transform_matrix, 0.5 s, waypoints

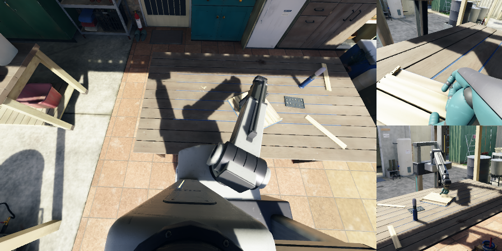R 465 -257 26, -38 -33 -86, -41 90 -17, 24, tips 16 18 106, 16 78 105, 6 36 86, -9 31 78, -18 32 69. Base. Camera 10 172 884, 36 1 -93, 3 -100 0
matrix: -0.831 -0.410 -0.377 0.465 -0.291 0.896 -0.335 -0.257 0.475 -0.169 -0.864 0.026; gripper: 0.024; thumb: 0.016 0.018 0.106; index: 0.016 0.078 0.105; middle: 0.006 0.036 0.086; ring: -0.009 0.031 0.078; little: -0.018 0.032 0.069
base: 0.000 0.000 0.000

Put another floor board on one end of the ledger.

matrix: -0.831 -0.410 -0.377 0.466 -0.291 0.896 -0.335 -0.256 0.475 -0.169 -0.864 0.045; thumb: 0.016 0.017 0.106; middle: 0.006 0.037 0.087; ring: -0.009 0.032 0.078; little: -0.018 0.032 0.071
